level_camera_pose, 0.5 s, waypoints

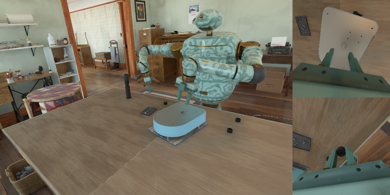R -2 447 1273, 19 98 -2, -7 3 100, 26. L 173 370 853, -17 97 14, 67 22 -71, 46. Base. Camera 535, -3 37 93, 100 8 0
R499612568519598498493503600026 L543593463483597514567522429046 B500500500

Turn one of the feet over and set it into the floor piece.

R516594527559577475527510596000 L544585460446574540558567454046
